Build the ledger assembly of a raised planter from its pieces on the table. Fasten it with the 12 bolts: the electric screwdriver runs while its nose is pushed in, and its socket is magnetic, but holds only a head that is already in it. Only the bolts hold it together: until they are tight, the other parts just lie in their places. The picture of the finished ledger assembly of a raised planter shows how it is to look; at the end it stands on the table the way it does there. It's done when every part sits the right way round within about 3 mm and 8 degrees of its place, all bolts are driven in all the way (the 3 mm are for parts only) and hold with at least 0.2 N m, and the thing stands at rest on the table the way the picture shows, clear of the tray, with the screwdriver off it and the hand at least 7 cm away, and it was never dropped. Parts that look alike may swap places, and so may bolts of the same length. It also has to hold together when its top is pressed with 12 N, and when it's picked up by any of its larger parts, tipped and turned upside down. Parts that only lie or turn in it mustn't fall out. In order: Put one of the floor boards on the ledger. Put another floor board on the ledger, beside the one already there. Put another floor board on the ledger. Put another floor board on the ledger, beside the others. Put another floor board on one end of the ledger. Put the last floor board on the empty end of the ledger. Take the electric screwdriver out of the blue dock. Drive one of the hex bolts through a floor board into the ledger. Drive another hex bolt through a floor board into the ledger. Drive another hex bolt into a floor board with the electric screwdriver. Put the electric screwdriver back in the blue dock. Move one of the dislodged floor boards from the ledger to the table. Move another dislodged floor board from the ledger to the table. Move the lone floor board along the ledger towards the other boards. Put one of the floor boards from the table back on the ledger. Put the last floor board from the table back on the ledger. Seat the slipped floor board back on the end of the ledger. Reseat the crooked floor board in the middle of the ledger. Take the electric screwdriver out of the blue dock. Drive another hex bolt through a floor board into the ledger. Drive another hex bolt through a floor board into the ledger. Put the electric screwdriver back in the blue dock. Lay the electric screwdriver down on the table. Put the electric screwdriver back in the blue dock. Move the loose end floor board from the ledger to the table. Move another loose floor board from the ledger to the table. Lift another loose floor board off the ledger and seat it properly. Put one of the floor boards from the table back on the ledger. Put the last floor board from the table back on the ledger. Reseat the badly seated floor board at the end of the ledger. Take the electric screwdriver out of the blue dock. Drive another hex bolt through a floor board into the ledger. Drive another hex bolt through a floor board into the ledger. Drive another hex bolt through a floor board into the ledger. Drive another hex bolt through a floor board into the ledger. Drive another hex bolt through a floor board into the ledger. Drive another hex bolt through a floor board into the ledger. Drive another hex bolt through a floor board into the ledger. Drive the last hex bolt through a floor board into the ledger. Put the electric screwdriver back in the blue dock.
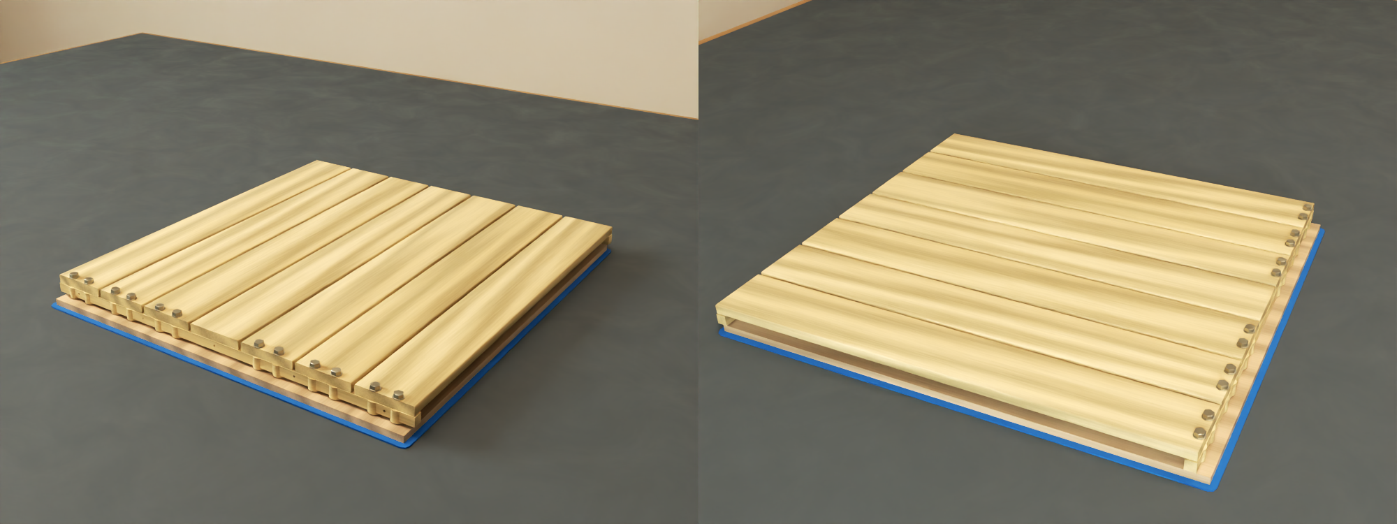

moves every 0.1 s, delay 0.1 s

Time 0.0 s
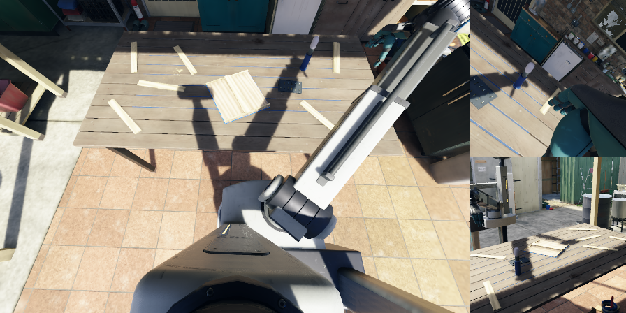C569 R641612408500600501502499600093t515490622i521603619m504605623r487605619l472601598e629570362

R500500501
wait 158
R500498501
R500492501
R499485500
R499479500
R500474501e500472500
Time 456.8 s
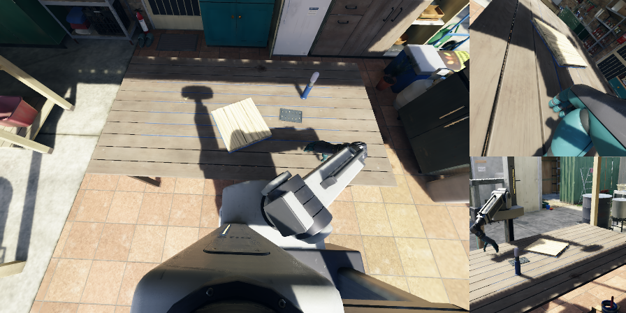C569 R623715338503600504418500558093t516490622i521603619m504605623r488602620l472600599e627654310

R501492508496502496500
R503487515493504492500t499500500
R504486524492505488500
R504488530492506486500
R502489533493507485500
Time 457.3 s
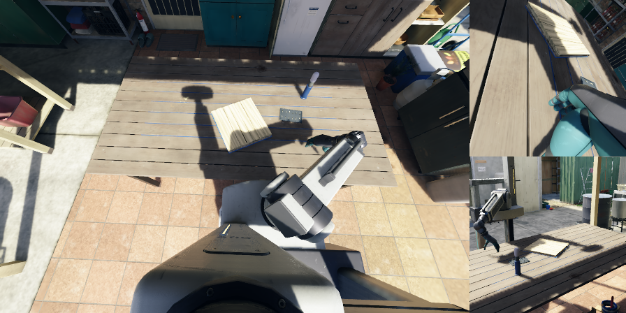C569 R625709346519598492425520562093t515490622i521603619m504605623r488606619l472601598e621646321

R500490533494507484500
R498492533496507483500
R496493532497507483500
R494494530499506483500
R494495529500506482500
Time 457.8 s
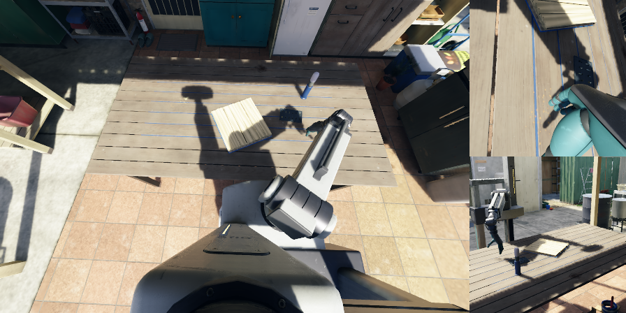C569 R625704363546586480444546569093t515490622i521603619m504605623r488606619l472601598e606641337

R495495529501506482500
R495495531502505483500
R495495534503505483500
R496495536505504482500
R496495538506503482500
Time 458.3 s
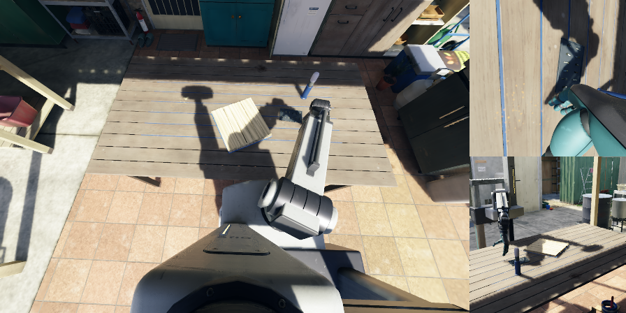C569 R623700380569569477469557576093t515490622i521603619m504605623r488606619l472601598e590642351

R495496538506503483500
R494497539507503483500
R494497540509502483500
R494496541509501484500
R494495542510500484500
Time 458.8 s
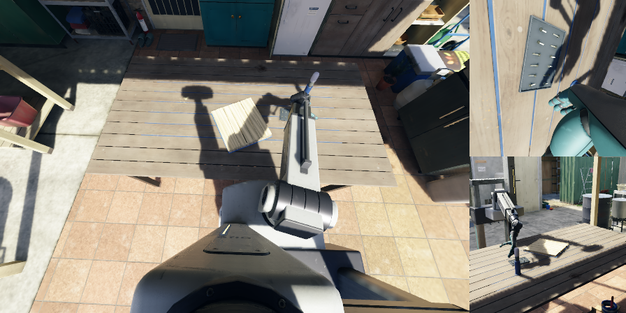C569 R620697404587545482492550586093t515490622i521603619m504605623r488606619l472601598e576649366

R492495543511499484500
R490496544511499485500
R492496547511498485500
R494495548512497486500
R495495547512496487500
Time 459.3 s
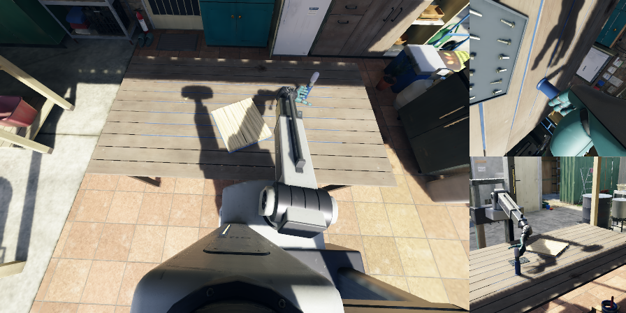C569 R616693426596526491500533594093t515490622i521603619m504605623r488606619l472601598e566659383

R495496542511496489500
R493495538509496491500
R492495532507496493500
R493495526506497495500
R495496519504498496500
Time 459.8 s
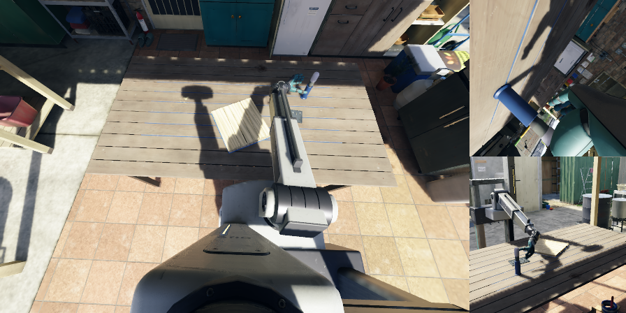C569 R611689447599512500498517599093t515490622i521603619m504605623r488606619l472601598e561666396

R498498510
R501500502501499499500
hold
R501500500
hold
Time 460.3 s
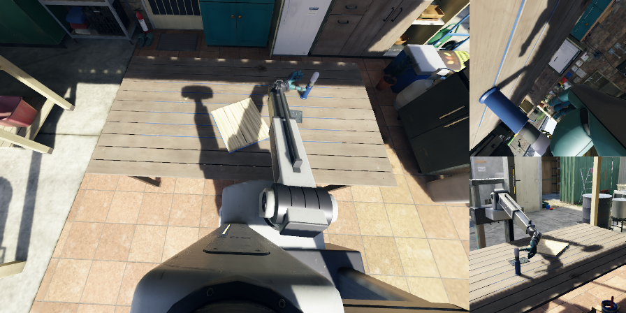C569 R611689448599510501497515599093t515490622i521603619m504605623r488606619l472601598e560667398

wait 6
R504501501
R515503502
R524505503
R527506503
R527506502
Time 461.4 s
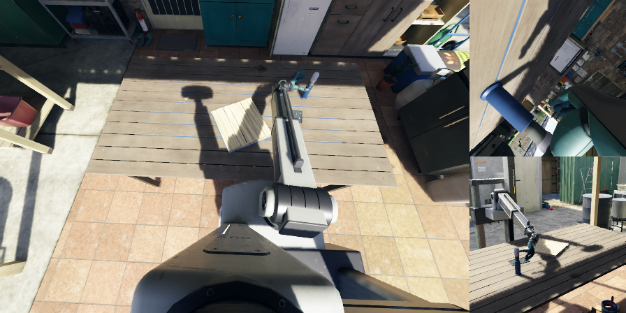C569 R619691449599510501498515599093t515490622i521603619m504605623r488606619l472601598e568668399

R527506501
R527506500
R524503499500500501500
R522500499
R521499499
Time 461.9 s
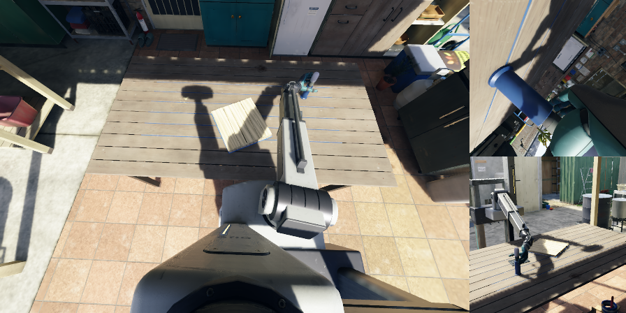C569 R633692449599511501498515599093t515490622i521603619m504605623r488606619l472601598e579670399

R520500499
R514500500
R510500501
R508500501
R506500500
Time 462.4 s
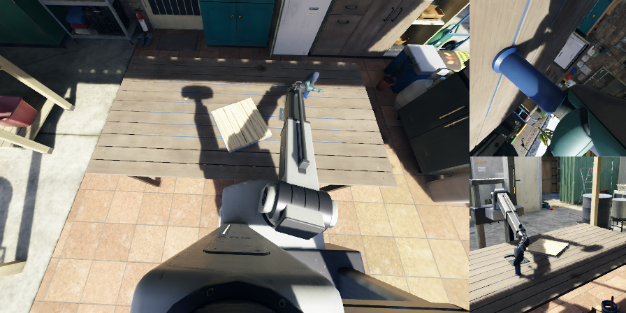C569 R640692449599511501498515599093t515490622i521604619m504605623r488606619l472601598e586670399

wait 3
Ri501500500
Ri500499501
Rt504511502i501486503m500491501r500498501
Rt512536502i500453496m501469498r500476504l501491504
Rt515554493i499434470m501438478r501442491l502468507
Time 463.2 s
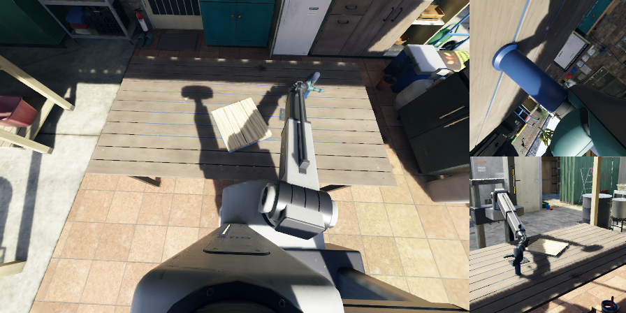C569 R641692449599511501498515599074t520502624i521587622m504594624r488600621l472600599e586670399

Rt514556484i498445454m501438461r503428462l507438490
Rt508542480i498472463m501458461r504446450l508439469
Ri499492481m500484474r503476458l505460461
R501502498499499499500t501511493i499496489l503486475
Rt499508495i499496488m500497491r501500491l503496486
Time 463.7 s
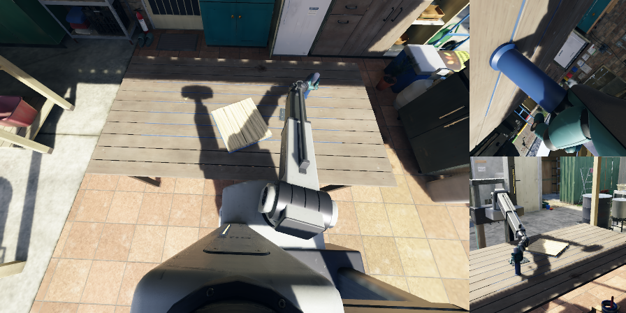C569 R641692449599512500499515599000t536555608i520536585m505531581r491526576l479531576e586669400

Rt499507496i499496488r500500492l503497488
Rt498506497i499496487r500500491
Rt500504497i499497488m500500498r500500490l504498487
Rt498504497i499497489r500500489l504498486
Ri499497489m500500499r500501489l504498485
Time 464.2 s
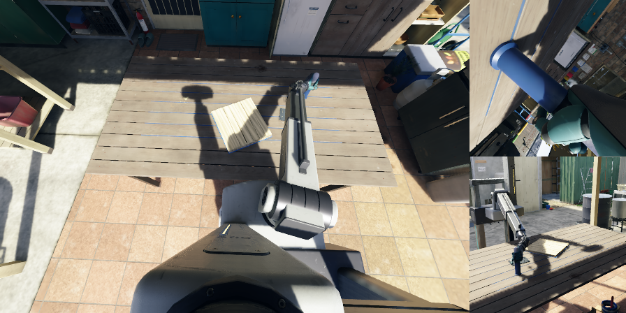C569 R641692449599512499499515599000t536561604i519534576m505529574r492526573l480531574e587669400

Rt498503498i499497489m500500499r500501489l504498484
Rt499503498i499497489r500501489l504499483
Ri499496489r500501488l504499482
Ri499496488l504499482
Rt499503499r499502488l503499481
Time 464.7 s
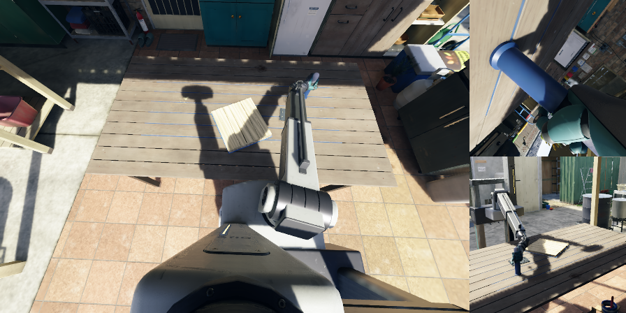C569 R641692449599512499499515599000t535563603i519532574m505529574r492525572l480530573e586669400

Ri499496488r499502488
Rr499502487l503498480
Rl504498480
Rl504498479
hold
Ri500496488l504498478
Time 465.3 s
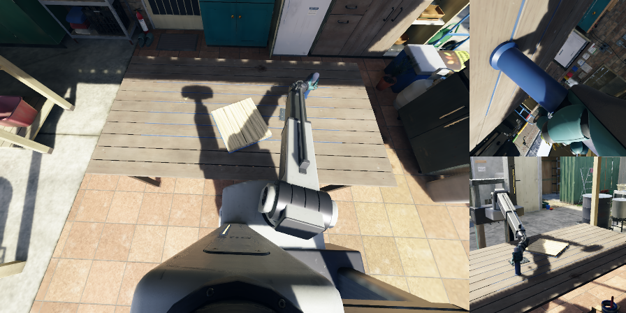C569 R641692449599512499499515599000t535563603i519532574m505529574r492525571l480530572e586669400

hold
Rl504498477
Rr499504486
hold
Rl504498476
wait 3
Ri500496487
hold
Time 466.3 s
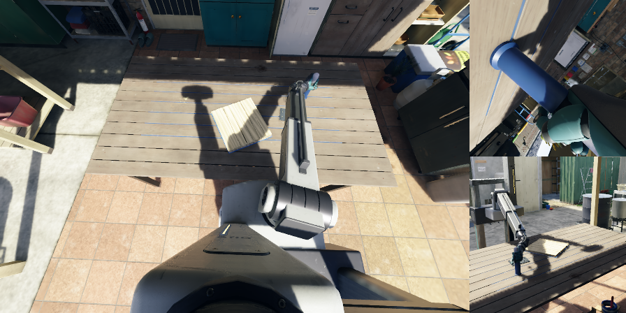C569 R642692449599512499499515599000t535563603i519531574m505529574r492525570l480528572e587669400

hold
Rl503498476
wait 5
Ri499497488
hold
hold
Rr500504486
Rl504498476
hold
Ri500497488
hold
Rr499504486
hold
hold
hold
Rl503498476
hold
Rr498504486
hold
hold
R498501498l503498476
R501496499
R503491499
R503485498
R503479498
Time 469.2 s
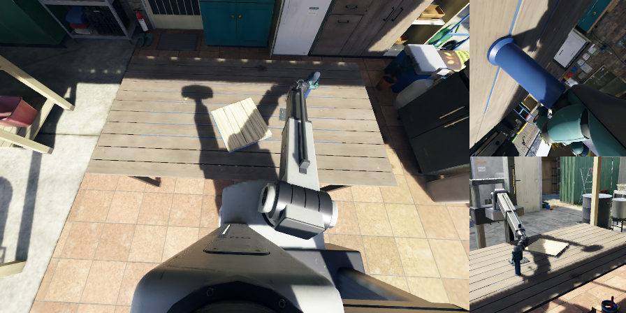C569 R642689449599511500498515599000t535563603i519531573m505529574r491525570l480528572e587667399

R502472500i501498488r499504487
R501466501
R500464500i501498489r500504487
R499464499
R499465500l502498476
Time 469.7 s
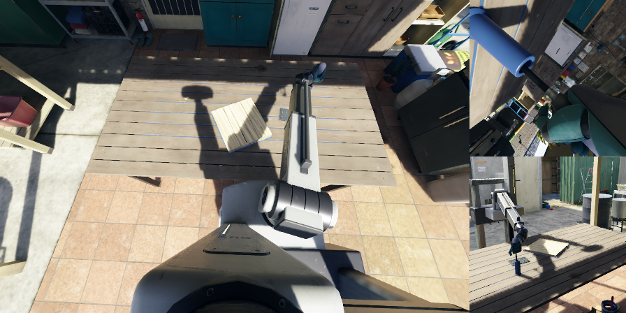C569 R643671449599511501498516599000t536563603i519531573m505529574r492525570l480528572e588652398

R500467502
R500479502
hold
Rr499504487l503498476
hold
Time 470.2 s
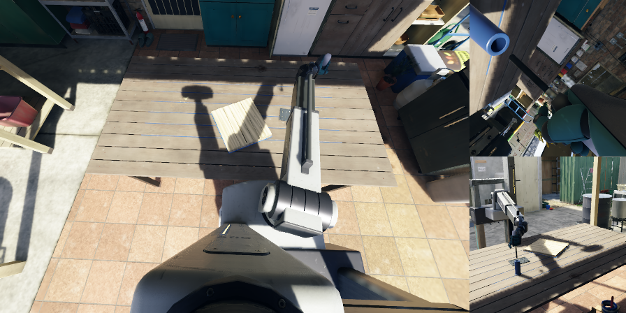C569 R643662449599510501498516599000t536563603i519531573m505529574r492525570l480528572e587644398

hold
Rr498504487
Ri500498490
hold
hold
hold
hold
R501499500500500501500
Rr499504487
hold
hold
hold
hold
Ri501499491
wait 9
Ri500498491
hold
hold
hold
Rr500504487
hold
hold
Rr499504487
hold
hold
Ri500498492
hold
Rr498504487
hold
B498493500
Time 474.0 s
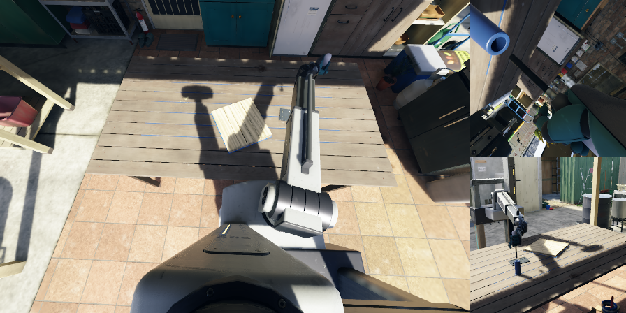C569 R643662449599511501498516599000t536563603i519531573m505529574r492525570l480528572e588644398

Ri501498492 B494480500
B490467500
B488460500
B488459500
B489463500
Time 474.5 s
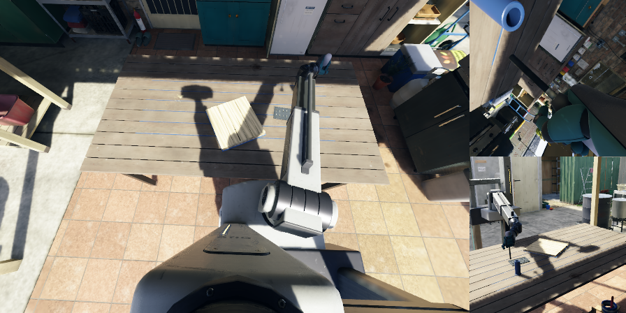C568 R646661448599511499500516599000t536563603i519531573m505529574r492525570l480528572e592642397

B492474500
hold
Rr499504487
Ri500498492
hold
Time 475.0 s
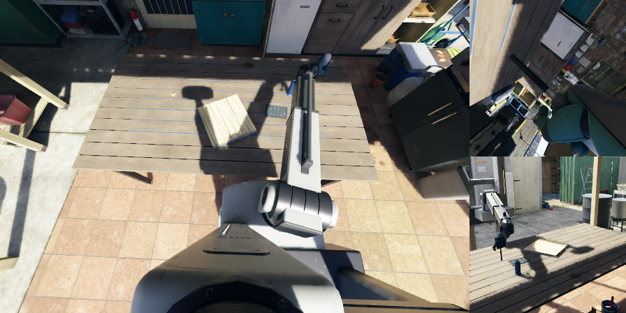C569 R633661448599510500498516599000t536563603i519531573m505529574r492525570l480528572e578642397

hold
hold
hold
hold
hold
hold
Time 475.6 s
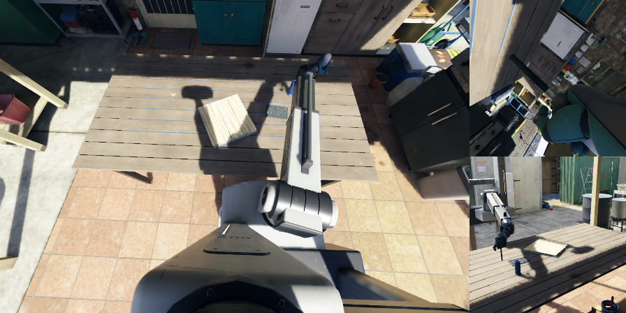C569 R635661447599511500498516599000t536563603i519531573m505529574r492525570l480528572e579642397

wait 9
Ri501498493
hold
hold
hold
hold
hold
Ri500498493r500504486
hold
hold
hold
R497499500499499504500r499504486
R493498500497496509500
R486500499496494513500r498504486
R481504498495494515500
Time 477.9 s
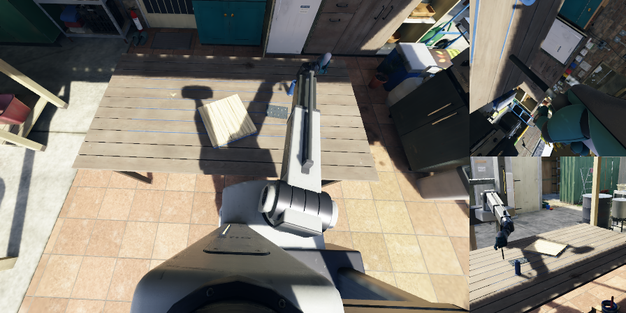C569 R630661447597524505490519598000t536563603i519531573m505529574r492526570l480528572e579637395

R475507497495494516500
R472510496495494516500
R469512494495493516500
R465513493494493517500
R463515492494493518500
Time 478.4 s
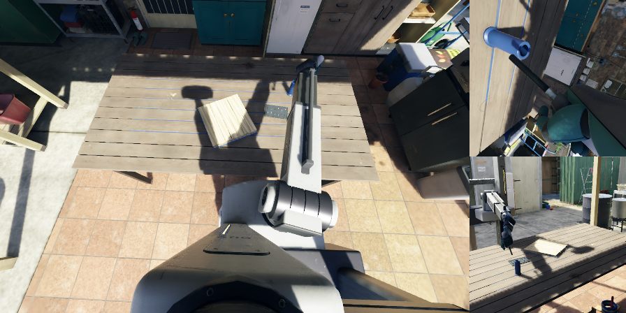C569 R615668444587548512474523594000t536563603i519531573m505529574r492526570l480528572e574630390

R463518492494493518500
R462520491494493518500
R460522489494493518500
R460524488495493517500
R461526489494493517500
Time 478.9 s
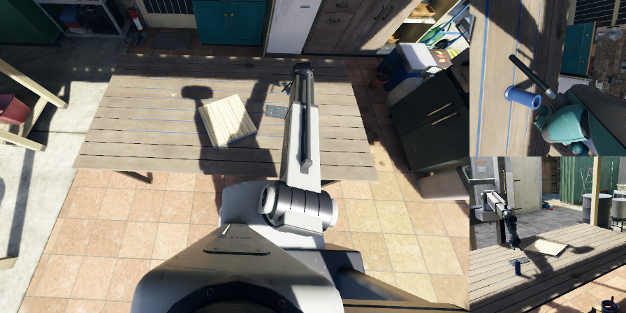C569 R594680439567573516455522587000t536563603i519531573m505529574r492526570l480528572e569631385

R463528490494494517500
R466531490494494517500
R472532491495494516500
R479530494496495514500
R486527496496496510500
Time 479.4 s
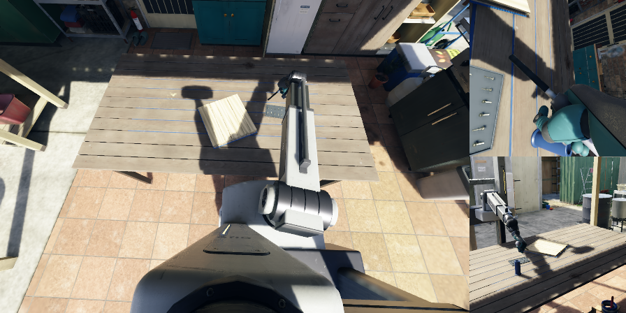C569 R576696434543589515441515579000t536563603i519531573m505529574r492526570l480528572e568640383

R492523497497497507500
R496516499
hold
hold
R500500499500500501500
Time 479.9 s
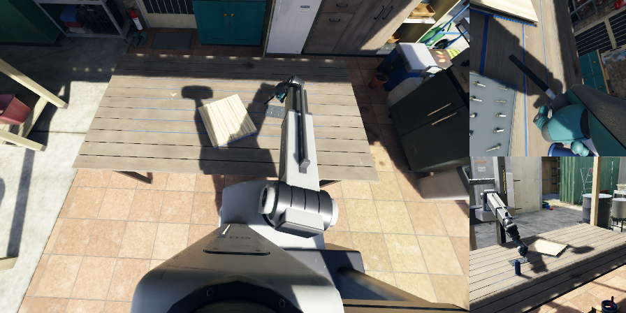C569 R573703434537592514438513577000t536563603i519531573m505529574r492526570l480528572e569646384

hold
R500499500
hold
hold
hold
Rr499504485
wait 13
Rr499503485
hold
hold
hold
hold
hold
hold
Ri501498493
hold
hold
hold
hold
hold
hold
hold
hold
hold
Ri500498493
hold
R502499499499502501500
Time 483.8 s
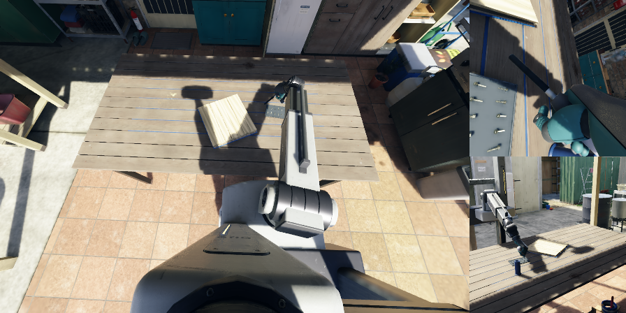C569 R573703433537592514438513577000t536563603i519531573m505529574r492526570l480528572e569646384

R505498495497507503500
R508498490495511504500
R509501487493514506500
R509503486493516506500
R508503485493516506500
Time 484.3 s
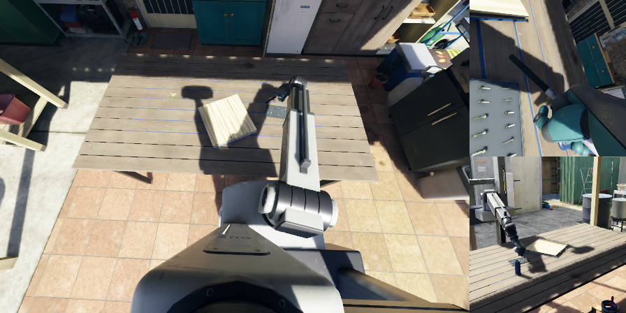C569 R577704427529596496457517589000t536563603i519531573m505529574r492526570l480528572e572645383

R507504485493516507500
R505505484493516507500
R504505484493516506500
R503504483493516506500
R502504482492516507500
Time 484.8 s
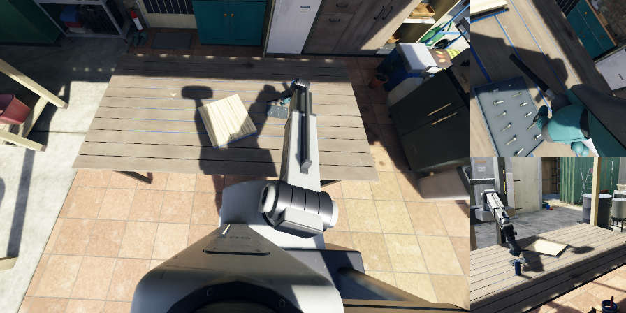C569 R579707418514597479480524595000t536563603i519531573m505529574r492526570l479528572e575645380

R501504483492516507500
R501503484493516506500
R500502484493516506500
R499502483493516506500
R498502484493516506500i501499494
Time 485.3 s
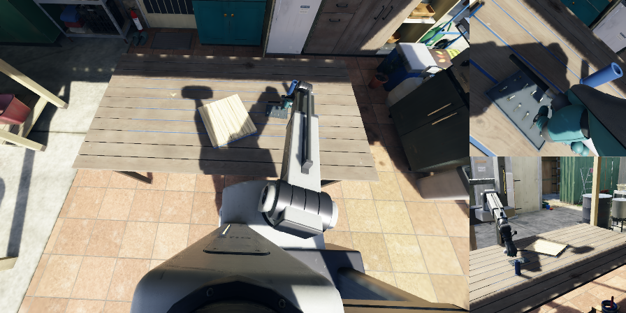C569 R578709408493593465505535593000t536563603i519531573m505529574r492526570l479528571e577646376

R497502485493515507500
R496502485493515507500
R496501484493516506500
R495500485492516506500
R493500486492516507500
